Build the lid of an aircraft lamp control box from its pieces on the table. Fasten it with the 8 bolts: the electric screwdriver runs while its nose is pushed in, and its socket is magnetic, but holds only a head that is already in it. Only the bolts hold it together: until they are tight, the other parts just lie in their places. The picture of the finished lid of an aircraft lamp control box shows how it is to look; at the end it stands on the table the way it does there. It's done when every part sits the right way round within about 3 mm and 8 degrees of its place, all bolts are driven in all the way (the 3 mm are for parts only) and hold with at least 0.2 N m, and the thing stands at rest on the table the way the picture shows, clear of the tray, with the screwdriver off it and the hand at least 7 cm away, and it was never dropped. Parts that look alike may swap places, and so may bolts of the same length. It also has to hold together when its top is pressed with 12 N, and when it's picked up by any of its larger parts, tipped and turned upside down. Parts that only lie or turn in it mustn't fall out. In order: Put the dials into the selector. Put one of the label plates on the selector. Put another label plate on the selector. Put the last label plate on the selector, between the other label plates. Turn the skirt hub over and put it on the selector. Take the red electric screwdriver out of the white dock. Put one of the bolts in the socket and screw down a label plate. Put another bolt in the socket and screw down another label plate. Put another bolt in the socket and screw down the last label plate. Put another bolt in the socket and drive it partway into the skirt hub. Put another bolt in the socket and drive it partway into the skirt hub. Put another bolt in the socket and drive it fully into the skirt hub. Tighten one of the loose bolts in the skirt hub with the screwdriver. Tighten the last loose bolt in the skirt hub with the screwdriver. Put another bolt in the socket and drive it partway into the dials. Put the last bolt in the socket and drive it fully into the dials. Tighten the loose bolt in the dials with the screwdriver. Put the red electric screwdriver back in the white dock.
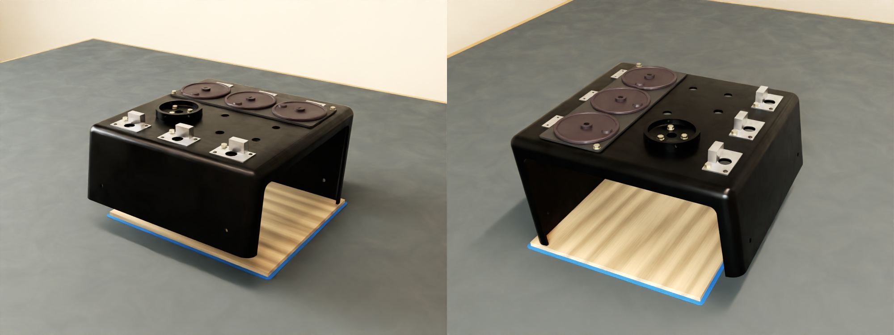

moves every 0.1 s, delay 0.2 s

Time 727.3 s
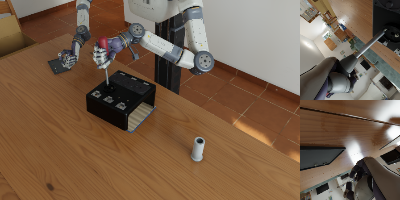C541 R374691548419504442549559436003t518534606i518560608m506543574r490540566l479539559e394644667 L448640463478506403595479478000t536440604i519466573m505465574r491472570l480473569e556660496

R489503509497514475500
R489503509496514474500
R488503509496514474500
R488503509497514475500
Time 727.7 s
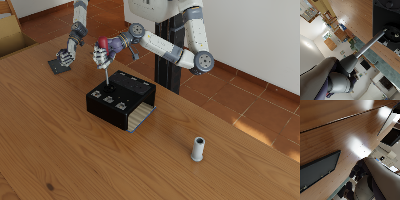C541 R369694552415532458552537423003t518534606i518560608m506543574r490540566l479539559e392641667 L448640463478506403595479478000t536440604i520466573m505465574r491472570l480473569e556660496

R488503508497515475500
R488504509497515475500
R487504509498516475500 Lt499489494
R487504509498517475500
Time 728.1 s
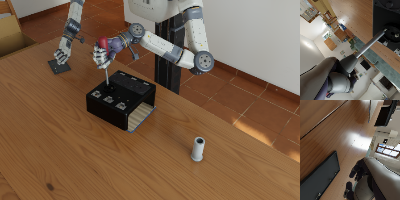C541 R365697557425560472545515412003t518534606i518560608m506543574r490540566l479539559e390636668 L448640463478506403595479478000t536440604i520466573m505465574r491472570l480473569e556660496

R487504509498517475500
R487504510498517476500 Lm501492477
R486504510498517476500 Li501491484
R487505510498517476500
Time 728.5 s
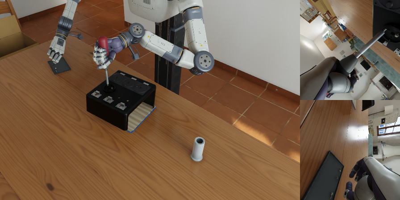C541 R361700561446583485526500403003t518534606i518560608m506543574r490540566l479539559e388632668 L448640463478506403595479478000t537440605i520466573m505465574r491472570l480473569e556660496

R487505510498517476500
R486505510498517476500
R485506510498517476500
R486506510498516477500 Lt498488494
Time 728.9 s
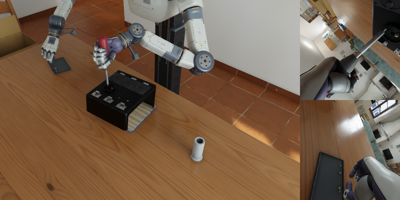C541 R357702565474596493500492400003t518534606i518560608m506543574r490540566l479539559e386629668 L448640463478506403595479478000t537440605i520466573m506465574r491472570l480473569e556660496

R488505509498515479500
R490504507498512483500
R494503505499509488500 Lt497488493
R497502503500505493500
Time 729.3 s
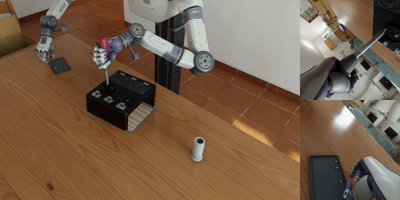C541 R352705569504600493475494403003t518534606i518560608m506543574r490540566l479539559e385629666 L448640463478506403595479477000t537441606i520466573m506465574r491472570l480473569e556660496

R498501502500502497500
Lt498488492
hold
R501500500
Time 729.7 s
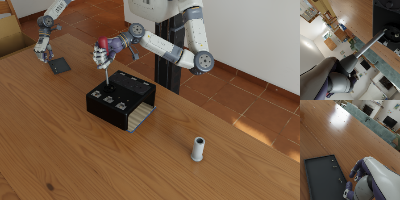C541 R351705570516598491466497406003t518534606i518560608m506543574r490540566l479539559e385630666 L448640463478506403595479478000t536440605i520466573m506465574r491472570l480473569e556660496

hold
Ll497487478
Lt498489494m500492477
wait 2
Lr499486478l498486479
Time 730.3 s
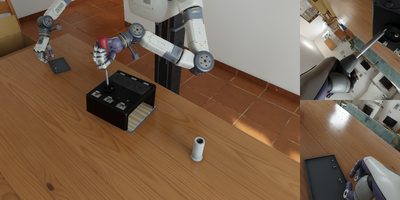C541 R351706570516598491466497406003t518534606i518560608m506543574r490540566l479539559e385630666 L448640463478506403595479478000t536440604i520466573m505465574r491472570l479473569e556660496

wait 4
Ll498486478
hold
Li501491483
hold
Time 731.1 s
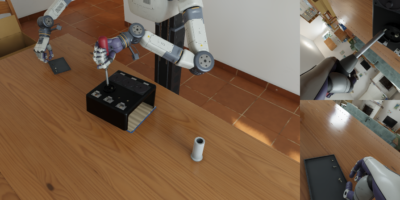C541 R351705570516598491466497406003t518534606i518560608m506543574r490540566l479539559e385630666 L448640463478506403595479478000t536440605i520466573m505465574r492472570l480473569e556660496

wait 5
Lr498487478
hold
hold
hold
hold
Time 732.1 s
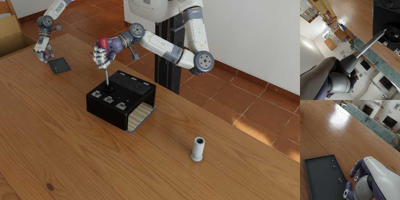C541 R351706570516598491466497406003t518534606i518560608m506543574r490540566l479539559e385630666 L448640463478506403595479478000t536440605i519466573m505465574r491472570l480473569e556660496

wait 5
L501499498
L502500496
hold
L501500499
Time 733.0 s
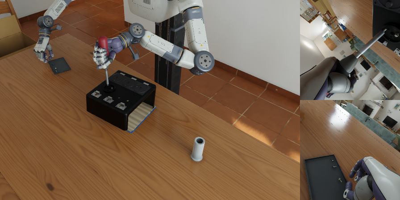C541 R351706570516598491466497406003t518534606i518560608m506543574r490540566l479539559e385630666 L448640462478506403595479477000t536440605i519466573m505465574r491472570l480473569e556660496

L500500500
hold
L500501500
Lm501492477
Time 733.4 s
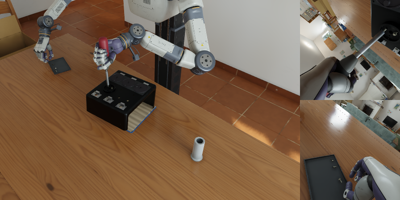C541 R351706570516598491466497406003t518534606i518560608m506543574r490540566l479539559e385630666 L449640461478506403595479478000t536440605i519466573m505465574r491472570l480473569e557659496

L500502501
L500502501
L500502501
L500502500
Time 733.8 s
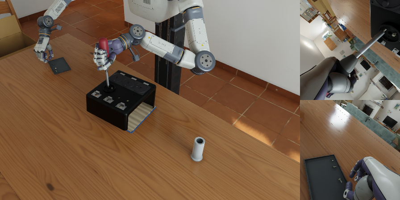C541 R351705570516598491466497406003t518534606i518560608m506543574r490540566l479539559e385630666 L449641461478506403595479478000t536440605i519466573m506465574r491472570l480473569e557659496

L501502500
L501503500
L500502500
L500499500
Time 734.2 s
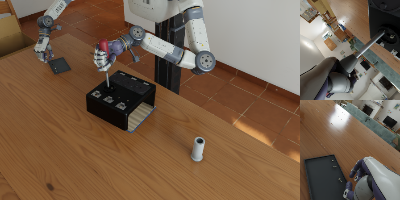C541 R351706570516598491466497406003t518534606i518560608m506543574r490540566l479539559e385630666 L449642461478506403595479477000t536440605i519466573m506465574r491472570l480473569e557660497

Ll497487479
hold
hold
Ll498486479
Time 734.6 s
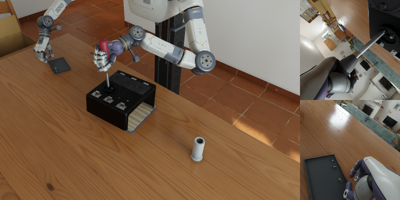C541 R351706570516598491466497406003t518534606i518560608m506543574r490540566l479539559e385630666 L449642461478506403595479477000t536440605i519466573m506465574r491472570l479473569e557660497

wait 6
Li501491484m500492477
L500500501
hold
L499501501
hold
hold
L501500500
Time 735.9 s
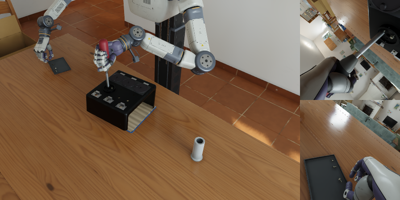C541 R351705570516598491466497406003t518534606i518560608m506543574r490540566l479539559e385630666 L448642462478506403595479477000t536440605i519466573m505465574r491472570l479473569e557660497

Ll498486478
L501500500
L501500500
L501500501i502491484
hold
L500500502
L499500502
hold
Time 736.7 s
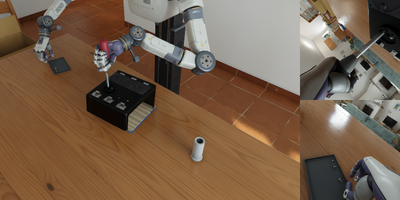C541 R351706570516598491466497406003t518534606i518560608m506543574r490540566l479539559e385630666 L449642462478506403595479478000t536440605i520466573m505465574r491472570l479473569e557660497

L498500500
L499500499
hold
L501500498
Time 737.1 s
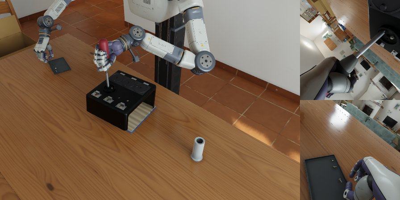C541 R351705570516598491466497406003t518534606i518560608m506543574r490540566l479539559e385630666 L448642462478506403595479478000t536440605i520466573m505465574r491472570l479473569e557660497

L501499498
L502499499m501492477
L503499500
L503499502
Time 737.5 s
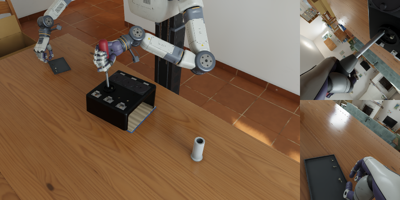C541 R351705570516598491466497406003t518534606i518560608m506543574r490540566l479539559e385630666 L448642461478507403595479477000t536440605i520466573m505465574r491472570l479473569e557660497

L501500503500500500500
L499500503i501491484r499486479
L498500502
L497500502
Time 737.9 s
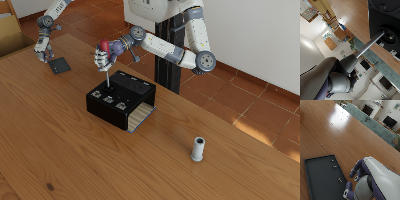C541 R351705570516598491466497406003t518534606i518560608m506543574r490540566l479539559e385630666 L449642462479506403595480478000t536440604i520466573m506465574r491472570l479473569e558660497

L497501501
L497500499
L498500498
L500500497
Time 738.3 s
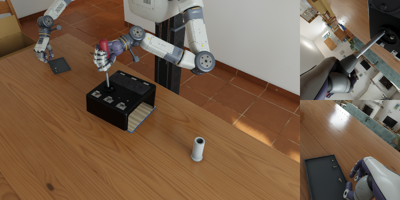C541 R351705570516598491466497406003t518534606i518560608m506543574r490540566l479539559e385630666 L448642462478506403595479478000t536440605i519466573m506465574r492472570l479473569e557660497

L502499498
L503499498
L503499500
L503499501r498487478
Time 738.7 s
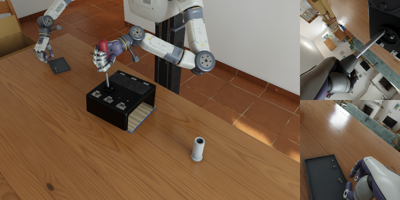C541 R351705570516598491466497406003t518534606i518560608m506543574r490540566l479539559e385630666 L448642461478507403595479477000t536440604i519466573m506465574r492472570l480473569e557660497

L502500502
hold
hold
L501500500
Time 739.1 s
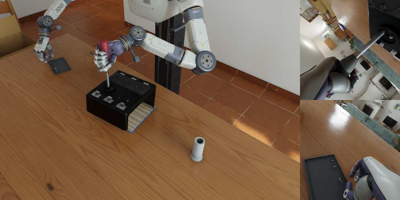C541 R351705570516598491466497406003t518534606i518560608m506543574r490540566l479539559e385630666 L449642461478506403595480478000t536440604i519466573m506465574r491472570l480473569e558660497

hold
hold
Le500503504
hold
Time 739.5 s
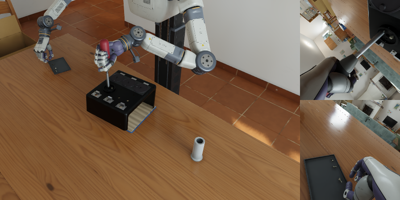C541 R351706570516598491466497406003t518534606i518560608m506543574r490540566l479539559e385630666 L449642462479506403595480478000t536440604i519466573m506465574r491472570l480473569e558660498

Lm500492477
hold
hold
hold
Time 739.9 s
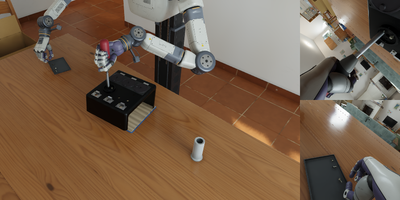C541 R351706570516598491466497406003t518534606i518560608m506543574r490540566l479539559e385630666 L449642462479506403595480478000t536440604i519466573m505465574r491472570l479473569e558661499

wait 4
L500500500
L498500500
L498501500
L499503500
L500504501
L500505501
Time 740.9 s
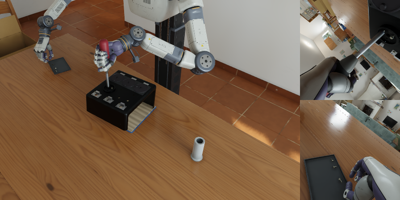C541 R351705570516598491466497406003t518534606i518560608m506543574r490540566l479539559e385630666 L449642461479506403595480478000t536440604i519466573m505465574r491472570l479473569e557661499

L500505500i501491483
hold
hold
hold
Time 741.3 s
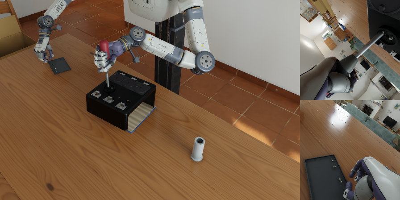C541 R351705570516598491466497406003t518534606i518560608m506543574r490540566l479539559e385630666 L449643461478506403595480478000t536440604i519466573m505465574r491472570l479473569e557661499

Lm501492477r499486478
hold
hold
hold
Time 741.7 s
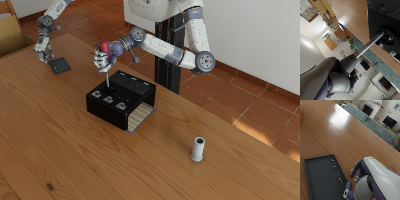C541 R351705570516598491466497406003t518534606i518560608m506543574r490540566l479539559e385630666 L449643461478507403595480478000t536440604i519466573m505465574r491472570l479473569e557661499

L500501501
L500499501
L500497501i502491483
L500496501
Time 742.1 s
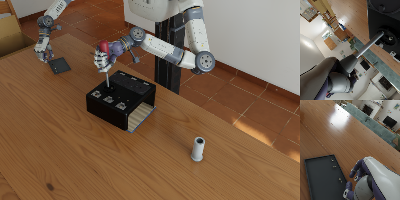C541 R351705570516598491466497406003t518534606i518560608m506543574r490540566l479539559e385630666 L449643461479507403595480478000t536440604i519466573m505465574r491472570l479473569e557661499

L500495501
L500493501
L500492501
L500494502
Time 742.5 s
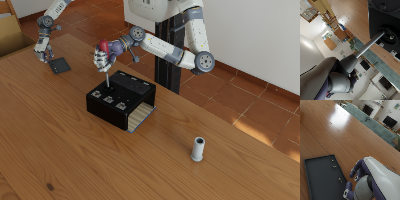C541 R351706570516598491466497406003t518534606i518560608m506543574r490540566l479539559e385630666 L449642461479506403595479478000t536440604i520466573m506465574r492472570l480473569e557661499

L499496502
hold
L499498501
Lr498487478
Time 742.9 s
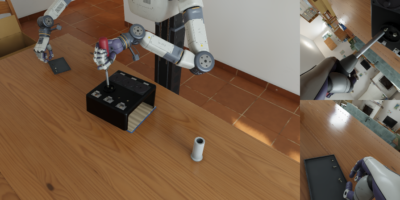C541 R351705570516598491466497406003t518534606i518560608m506543574r490540566l479539559e385630666 L449640462478506403595479478000t536440604i520466573m506465574r492472570l480473569e556661498

hold
hold
hold
hold
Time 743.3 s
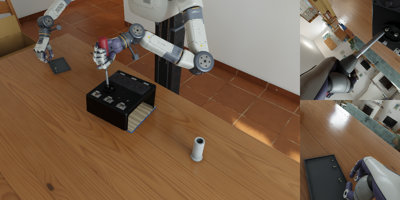C541 R351705570516598491466497406003t518534606i518560608m506543574r490540566l479539559e385630666 L448640462478506403595479478000t536440604i519466573m505465574r492472570l479473569e556661498

hold
hold
Li501491484
hold
hold
hold
hold
hold
hold
hold
hold
Ll498486479
hold
Lr499487477
hold
hold
hold
Lm500492477
Ll497487479
hold
hold
hold
Ll498486479
hold
hold
hold
hold
Lr498487478
hold
hold
hold
hold
hold
Li501491483
Ll498486478
hold
hold
hold
hold
hold
hold
Lm501492477
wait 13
Lr499487478
hold
hold
hold
hold
hold
hold
Li502491484
hold
hold
R500500500500499500500
R501500499500496500500
R502499496500492500500
R503500493500486500500
R504500491501480500500 Lm500492477
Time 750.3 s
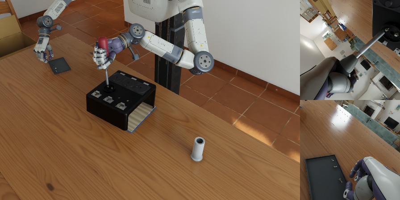C541 R351706570516598491470497405003t518534606i518560608m506543574r490540566l479539559e385630665 L448640462478506403595479478000t536440604i520466573m506465574r492472570l480473569e556661498

R505500488501475500500
R506500486501472500500
R507500486501470500500
R507500486501470501500
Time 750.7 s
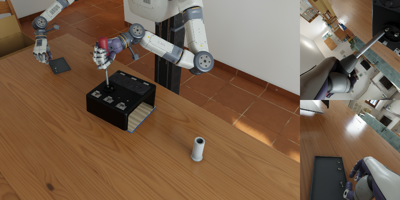C541 R353706566518598497499498400003t518534606i518560608m506543574r490540566l479539559e384635658 L448640462478506403595479478000t536440604i520466573m505465574r492472570l480473569e556661498

R506499486501470501500
R506500486501470500500 Li501491483
R506499487501471500500
R507500487501472500500
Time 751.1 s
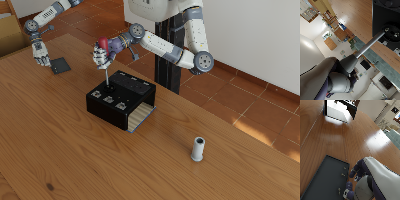C541 R355705561516599506540499408003t518534606i518560608m506543574r490540566l479539559e383639643 L448640462478506403595479478000t536440604i520466573m505465574r492472570l480473569e556661498

R507499488501474501500 Lr498487478
R506500490501478501500
R503499493501485500500
R502500496501491500500
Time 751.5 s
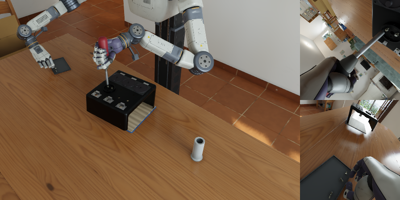C541 R358705556512599512572500430003t518534606i518560608m506543574r490540566l479539559e382639626 L448640462478506403595479478000t536440604i519466573m505465574r491472570l480473569e556661498

hold
R500500500500498500500
hold
R500500500500500500500 Ll497487479
